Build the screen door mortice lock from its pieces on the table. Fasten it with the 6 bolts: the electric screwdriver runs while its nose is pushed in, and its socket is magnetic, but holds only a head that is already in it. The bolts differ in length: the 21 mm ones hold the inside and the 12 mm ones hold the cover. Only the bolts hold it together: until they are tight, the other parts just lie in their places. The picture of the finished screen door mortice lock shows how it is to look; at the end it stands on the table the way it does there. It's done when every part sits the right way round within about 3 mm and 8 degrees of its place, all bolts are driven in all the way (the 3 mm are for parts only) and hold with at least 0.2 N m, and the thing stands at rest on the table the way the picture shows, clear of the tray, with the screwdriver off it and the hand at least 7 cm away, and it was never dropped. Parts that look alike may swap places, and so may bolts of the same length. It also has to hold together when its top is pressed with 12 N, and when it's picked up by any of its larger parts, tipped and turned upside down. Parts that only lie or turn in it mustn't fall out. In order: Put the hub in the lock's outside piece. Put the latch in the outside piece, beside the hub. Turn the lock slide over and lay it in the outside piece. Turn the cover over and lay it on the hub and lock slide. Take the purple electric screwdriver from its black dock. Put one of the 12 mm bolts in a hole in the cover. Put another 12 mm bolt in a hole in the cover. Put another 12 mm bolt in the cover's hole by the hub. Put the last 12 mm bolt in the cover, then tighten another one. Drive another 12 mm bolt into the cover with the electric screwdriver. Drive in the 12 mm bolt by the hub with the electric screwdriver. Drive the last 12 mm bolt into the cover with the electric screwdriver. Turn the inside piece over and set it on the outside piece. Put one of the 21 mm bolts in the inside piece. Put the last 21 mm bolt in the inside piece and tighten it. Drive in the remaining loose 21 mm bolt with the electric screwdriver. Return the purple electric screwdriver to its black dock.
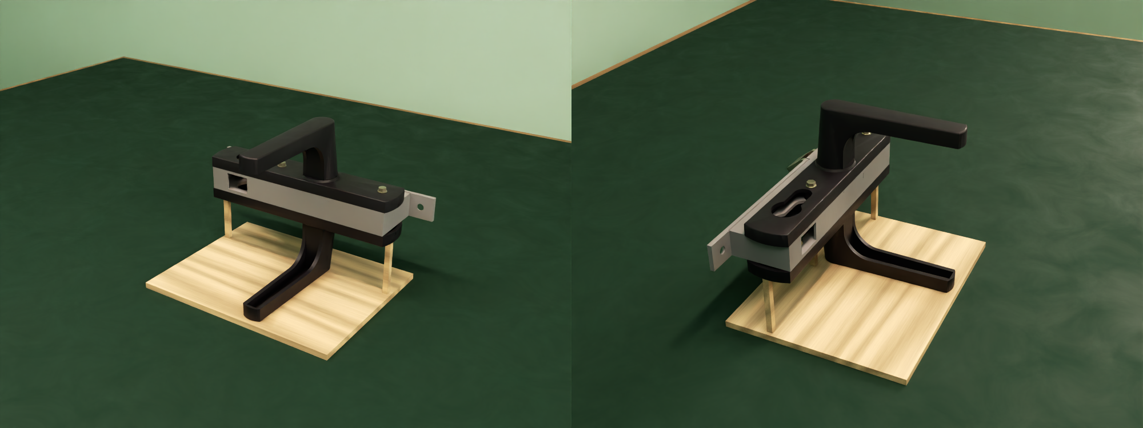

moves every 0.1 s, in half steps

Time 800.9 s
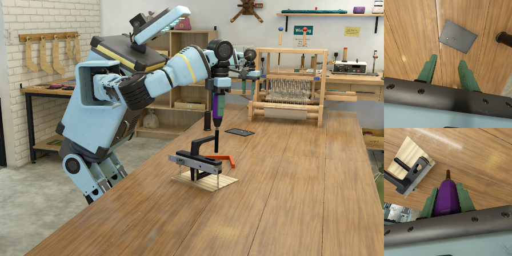C514 R525584620500600500528500404034e458562599 L580607855500600499415500552043e504568855

hold
hold
hold
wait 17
L500510500
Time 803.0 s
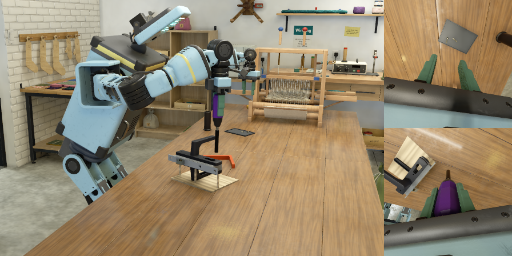C514 R525584620500600500528500404034e458562599 L580607855500600499415500552043e504568855

L500522500
L500542500
L500556500
L501574502
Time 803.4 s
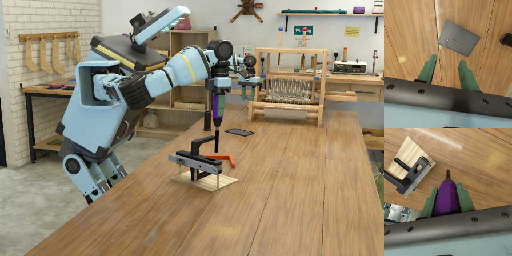C514 R525584620500600500528500404034e458562599 L580617855500600500415500553043e504571855

L501588502
L501596502
L500596500
L500592500
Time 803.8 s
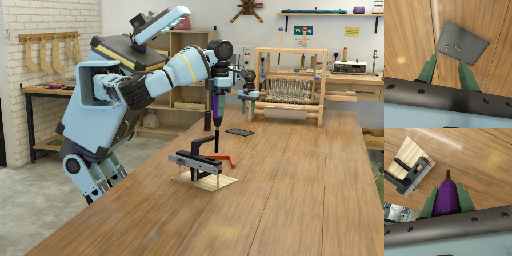C514 R525584620500600500528500404034e458562599 L580635855500600499415500552043e503578855

L500590500
L500578500
L500564500
L500542500
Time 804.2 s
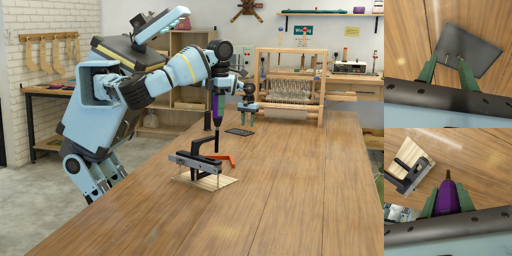C514 R525584620500600500528500404034e458562599 L580653855500600499415500552043e504584853

L500524500
L500510500
L500506500
L500504500
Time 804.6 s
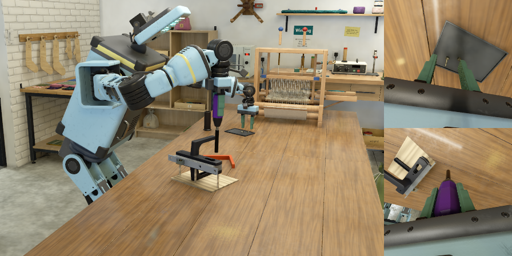C514 R525584620500600500528500404034e458562599 L580655855500600499415500552043e504586852

hold
hold
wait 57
L500502500500502500473
L500506500
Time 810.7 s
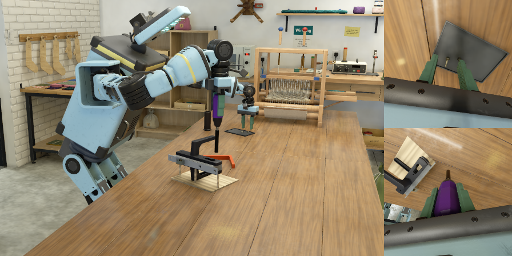C514 R525584620500600500528500404034e458562599 L580656855500600499415500553032e505586852

L500510500
L498516501
L497518499500498500500
L499518498
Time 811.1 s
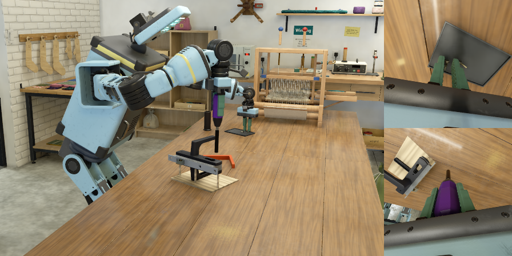C514 R525584620500600500528500404034e458562599 L580659855500600499415500552016e505587851

L500516500
L500512500
L500508500
hold
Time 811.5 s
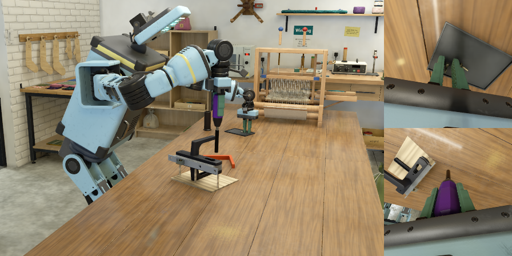C514 R525584620500600500528500404034e458562599 L580662855500600499415500552016e505588850

hold
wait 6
L500500500500500500485
hold
hold
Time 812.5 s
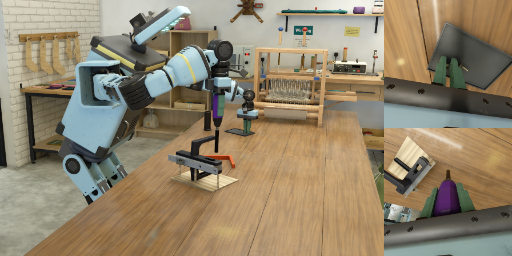C514 R525584620500600500528500404034e458562599 L580662855500600499415500552009e505588850

hold
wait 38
L500492500
L499484498
L495474491499502503500
